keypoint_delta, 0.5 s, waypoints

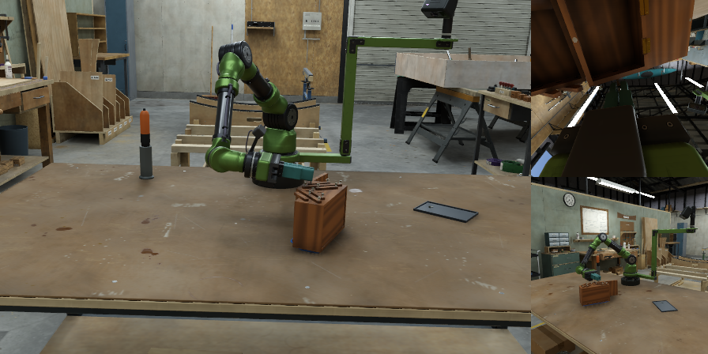R 112 329 1253, 99 13 -9, 9 -1 100, 6. Camera 473, 1 26 97, 100 -3 0

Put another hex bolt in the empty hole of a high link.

R499503499501500506500500495
